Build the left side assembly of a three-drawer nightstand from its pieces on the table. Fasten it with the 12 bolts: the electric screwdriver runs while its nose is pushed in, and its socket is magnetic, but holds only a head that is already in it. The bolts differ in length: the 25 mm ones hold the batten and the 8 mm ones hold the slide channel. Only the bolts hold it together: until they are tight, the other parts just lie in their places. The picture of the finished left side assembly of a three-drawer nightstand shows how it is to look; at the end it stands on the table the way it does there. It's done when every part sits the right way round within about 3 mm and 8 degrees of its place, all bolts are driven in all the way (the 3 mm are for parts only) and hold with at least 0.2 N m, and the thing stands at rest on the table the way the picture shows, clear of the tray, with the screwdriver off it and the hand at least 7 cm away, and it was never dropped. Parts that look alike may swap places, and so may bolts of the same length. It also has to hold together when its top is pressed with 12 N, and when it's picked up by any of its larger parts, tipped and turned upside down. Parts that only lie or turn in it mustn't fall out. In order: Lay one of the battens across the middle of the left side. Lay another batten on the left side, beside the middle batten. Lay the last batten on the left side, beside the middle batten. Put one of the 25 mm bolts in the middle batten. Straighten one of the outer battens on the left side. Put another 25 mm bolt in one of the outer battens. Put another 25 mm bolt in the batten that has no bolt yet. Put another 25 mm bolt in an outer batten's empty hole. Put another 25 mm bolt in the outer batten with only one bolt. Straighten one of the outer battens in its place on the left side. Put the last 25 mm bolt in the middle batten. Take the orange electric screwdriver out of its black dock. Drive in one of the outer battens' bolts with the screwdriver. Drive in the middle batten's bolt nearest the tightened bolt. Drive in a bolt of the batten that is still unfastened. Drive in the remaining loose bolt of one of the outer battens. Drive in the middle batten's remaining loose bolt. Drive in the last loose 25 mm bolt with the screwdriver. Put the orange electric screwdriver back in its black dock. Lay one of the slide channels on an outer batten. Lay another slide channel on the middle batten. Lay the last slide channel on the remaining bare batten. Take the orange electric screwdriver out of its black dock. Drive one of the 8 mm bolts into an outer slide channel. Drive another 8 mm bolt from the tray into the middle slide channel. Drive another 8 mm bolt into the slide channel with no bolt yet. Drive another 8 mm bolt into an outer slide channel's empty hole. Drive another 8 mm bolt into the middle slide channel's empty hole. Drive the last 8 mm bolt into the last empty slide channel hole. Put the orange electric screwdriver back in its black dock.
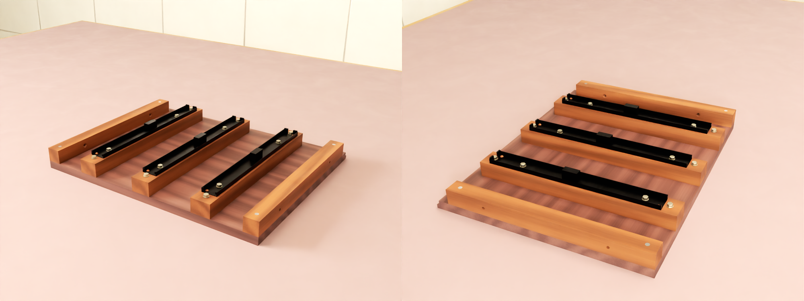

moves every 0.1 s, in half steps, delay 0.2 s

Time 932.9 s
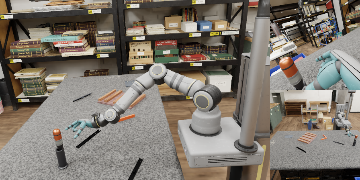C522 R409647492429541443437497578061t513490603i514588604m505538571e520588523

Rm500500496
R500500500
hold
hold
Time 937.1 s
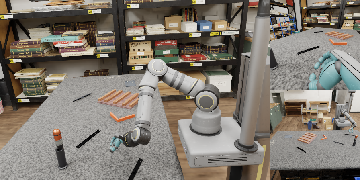C522 R460659472431572499496497600004t514526588i516548587m505537559e515577502

R615532450497546472500t500496501m500500501e483520438
R607530453495542474500e491512437
R594526459493538477500i500501500
R573522467494530483500
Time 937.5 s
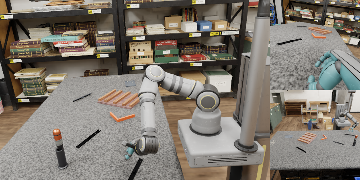C522 R479665465444581515519496598016t514519590i514559591m505537562e511582493

R552514478494522487500
hold
hold
R504500500500504498500
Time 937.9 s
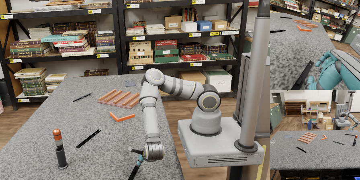C522 R492668459456587521536496593018t514518590i514560591m505537562e510584486

hold
hold
hold
R500500502
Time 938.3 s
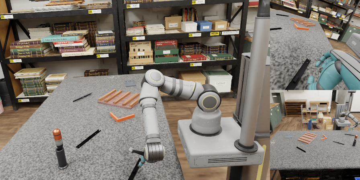C522 R494669458458588522538495592018t514518590i514560591m505537562e510585486

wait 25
R498502502
R494508503
R489518505
R477532511498498500500
R467548514
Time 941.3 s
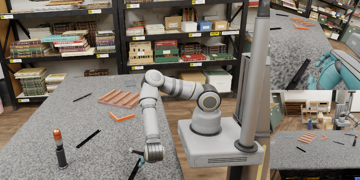C522 R493669459458588522539495592018t514518590i514560591m505537562e510585486

R458560519
R458566519500498498500
R466562516
R475552511
